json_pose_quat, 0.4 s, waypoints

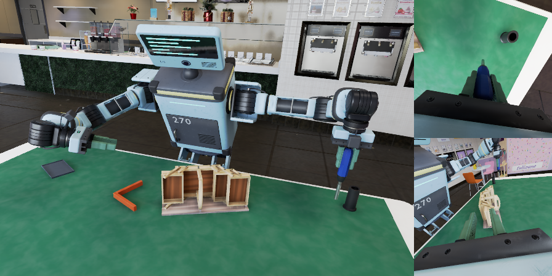R 583 -103 1016, -49 84 -24, 86 51 0, 30. L 383 637 987, -1 -1 -100, -2 100 -1, 29. Base. Camera 1278 437 1386, -89 -27 -38, -31 95 3
{"right": {"position": [0.583, -0.103, 1.016], "rotation": [0.534, -0.392, -0.684, -0.305], "gripper": 0.030}, "left": {"position": [0.383, 0.637, 0.987], "rotation": [0.005, 0.011, -1.000, 0.003], "gripper": 0.029}, "base": [0.000, 0.000, 0.000]}

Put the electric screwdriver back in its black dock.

{"left": {"position": [0.328, 0.693, 0.998], "rotation": [0.002, 0.065, -0.998, 0.001], "gripper": 0.000}}
